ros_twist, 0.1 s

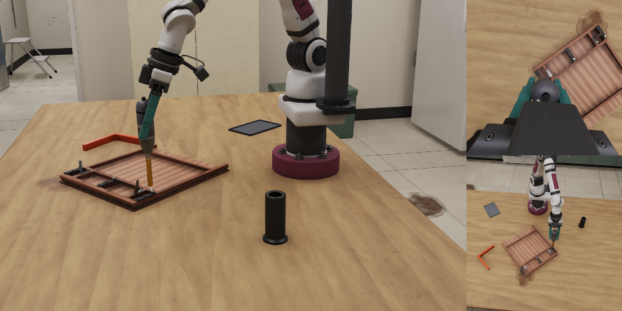R 395 147 928, 35 0 -94, 1 -100 0, 35. Camera 360 1285 1254, -13 -94 -33, -99 14 -2

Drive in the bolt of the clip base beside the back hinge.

twist: {linear: {x: -0.001, y: -0.005, z: -0.011}, angular: {x: 0.00, y: 0.00, z: 0.00}}
gripper: {position: 0.001}
